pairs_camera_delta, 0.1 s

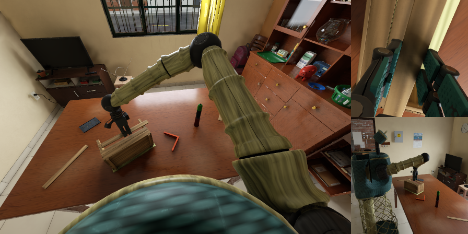R -313 89 768, 1 68 73, -62 -57 54, 31. Base. Head -10 48. Camera 834, 0 -67 -74

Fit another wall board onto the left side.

position x=-24 y=+9 z=+9 rotation rx=+0.5 ry=-0.3 rz=+0.4 grip=-4 | base forward=+0 left=+0 turn_left=+0.0
